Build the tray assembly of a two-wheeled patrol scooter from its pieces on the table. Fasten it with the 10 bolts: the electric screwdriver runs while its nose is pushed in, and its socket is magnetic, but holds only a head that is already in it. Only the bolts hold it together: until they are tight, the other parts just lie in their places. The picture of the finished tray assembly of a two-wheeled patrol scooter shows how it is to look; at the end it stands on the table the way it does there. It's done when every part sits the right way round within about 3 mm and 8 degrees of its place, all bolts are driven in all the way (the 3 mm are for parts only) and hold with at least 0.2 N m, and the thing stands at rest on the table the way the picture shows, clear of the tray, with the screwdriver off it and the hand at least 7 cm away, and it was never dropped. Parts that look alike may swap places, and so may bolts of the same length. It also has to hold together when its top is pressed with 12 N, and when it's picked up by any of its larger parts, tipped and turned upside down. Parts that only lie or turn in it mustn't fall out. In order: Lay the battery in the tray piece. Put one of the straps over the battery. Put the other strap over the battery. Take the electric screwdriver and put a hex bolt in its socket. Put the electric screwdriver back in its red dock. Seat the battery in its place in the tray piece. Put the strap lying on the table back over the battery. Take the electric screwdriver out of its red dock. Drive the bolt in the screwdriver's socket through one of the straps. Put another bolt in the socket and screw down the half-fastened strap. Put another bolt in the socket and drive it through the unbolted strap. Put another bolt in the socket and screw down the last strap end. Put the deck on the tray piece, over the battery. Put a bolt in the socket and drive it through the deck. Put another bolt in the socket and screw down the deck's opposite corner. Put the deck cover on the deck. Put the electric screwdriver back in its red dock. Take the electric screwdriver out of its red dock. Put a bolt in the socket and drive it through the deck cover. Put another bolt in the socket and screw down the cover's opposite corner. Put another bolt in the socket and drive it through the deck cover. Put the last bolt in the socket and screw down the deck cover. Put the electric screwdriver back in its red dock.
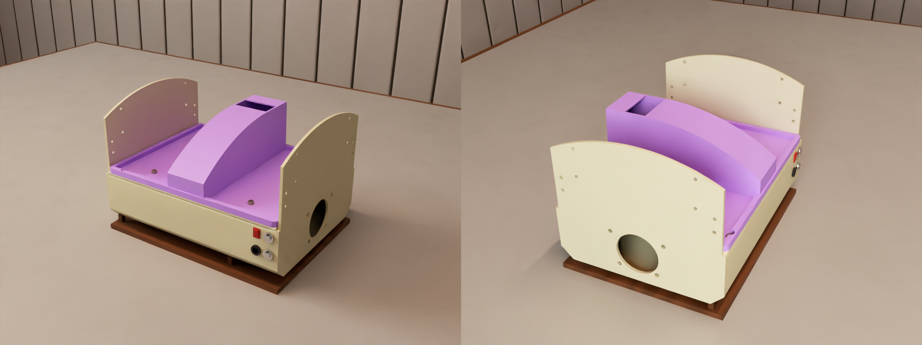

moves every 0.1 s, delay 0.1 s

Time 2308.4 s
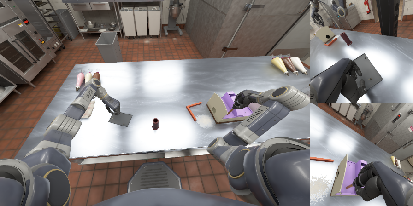C554 R620623335501600503526497596027t516527623i524569625m507569624r490543556l478541551e575627274 L427664343491598484405496532003t518466607i518440608m506456574r490460566l479461559e410601289

hold
R500506499
R500506499
hold
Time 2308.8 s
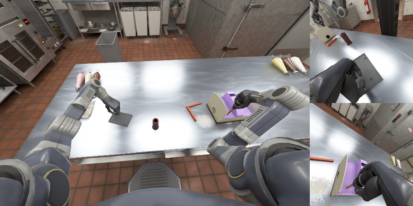C554 R620623335501600503526497596027t516527623i524569625m507569624r490543556l478541551e575627274 L427664343491598484405496532003t518466607i518440608m506456574r490460566l479461559e410601289

hold
R500507498
hold
hold
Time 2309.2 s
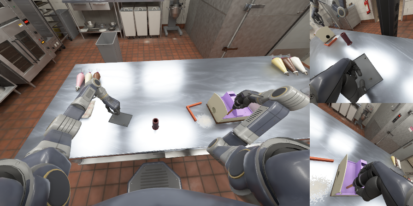C554 R620623335501600503526497596027t516528623i524569625m507569623r490543556l478541551e575627274 L427664343491598484405496532003t518466607i518440608m506456574r490460566l479461559e410601289

R500506499
hold
hold
Rt510528489i497487497m499483494
